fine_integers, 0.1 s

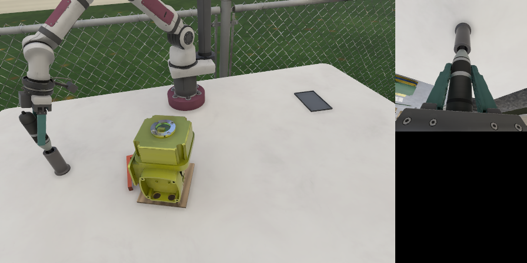R 301 -479 149, 21 -36 -91, 87 49 1, 36. Camera 866 -125 561, -74 15 -65, 22 97 -4
30145,-47909,14877,13901,23765,-2966,3554

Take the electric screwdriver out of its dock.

30224,-47973,17377,13905,23763,-2991,30
